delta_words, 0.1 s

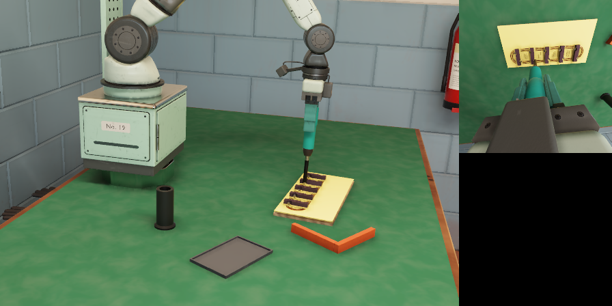R 224 373 1425, -1 100 -1, -24 -1 -97, 34. Camera 552, 1 31 95, 100 -4 0

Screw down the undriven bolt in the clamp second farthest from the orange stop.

R close 34
